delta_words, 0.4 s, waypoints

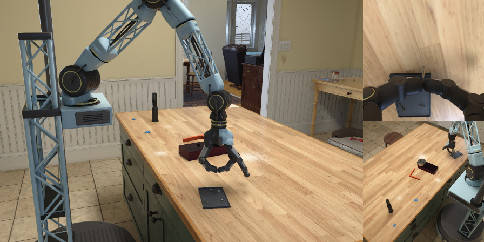R 142 539 1219, 0 100 -9, 100 0 0, 0, tips 0 -13 158, 30 108 169, 0 10 160, -30 108 169. Camera 1362, 0 26 96, 100 0 0

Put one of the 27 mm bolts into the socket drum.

R right 10 up 14 away 58 tipnear 3 cw 28 tipleft 1t500502499i500501500m500497499r500500500
